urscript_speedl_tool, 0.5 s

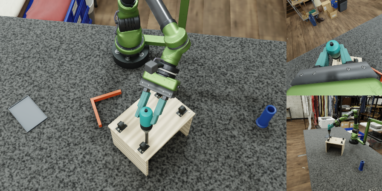R 0 746 397, -38 59 -72, -88 1 47, 37. Camera 1108, -1 85 53, 100 1 0

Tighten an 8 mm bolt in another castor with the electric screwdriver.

speedl(in_tool([-0.007, -0.001, 0.011, 0.00, 0.00, 0.00]), a=5)
rq_move(181)
